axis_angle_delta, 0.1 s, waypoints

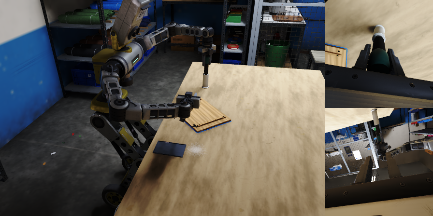R 465 -144 198, -1 99 -14, -100 -1 0, 30. L 471 357 175, 0 0 -100, 70 72 0, 36. Base. Camera 692 -1417 888, -25 82 -51, 96 27 -4

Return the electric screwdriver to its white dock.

right position: 0.0 0.0 0.0
left position: 0.0 0.0 0.0; rotation: 0.11 -0.30 -0.95 0.3; gripper: 2.6
base: 0.0 0.0 0.0
